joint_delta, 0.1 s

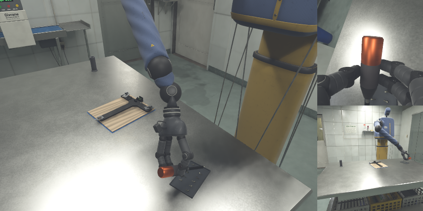R joints 76 19 -123 94 -12 -21 -128, 744 159 104, 32 55 -77, 23 -83 -51, 27, tips 0 -26 176, 15 24 178, -15 24 178. Torso joints 942. Base. Camera 1064 524 669, -48 -69 -54, -82 57 0

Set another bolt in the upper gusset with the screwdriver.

R510519513529486484551485t500518494i500484494m500484495 B500500500
